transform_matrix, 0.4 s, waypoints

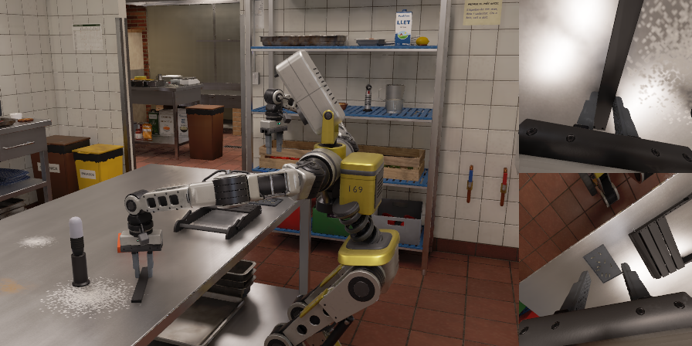R 335 -263 237, 0 0 -100, 34 94 0, 50. L 442 490 18, -1 0 -100, 90 44 -1, 25. Base. Camera -395 1649 653, 37 -90 -24, -92 -38 -1
right matrix: -0.941 0.338 0.003 0.335 0.338 0.941 -0.001 -0.263 -0.004 0.000 -1.000 0.237; gripper: 0.050
left matrix: -0.444 0.896 -0.005 0.442 0.896 0.444 -0.002 0.490 0.001 -0.006 -1.000 0.018; gripper: 0.025
base: 0.000 0.000 0.000

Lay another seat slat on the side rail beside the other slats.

left matrix: -0.392 0.920 -0.003 0.441 0.920 0.392 -0.010 0.476 -0.008 -0.006 -1.000 0.049; gripper: 0.020
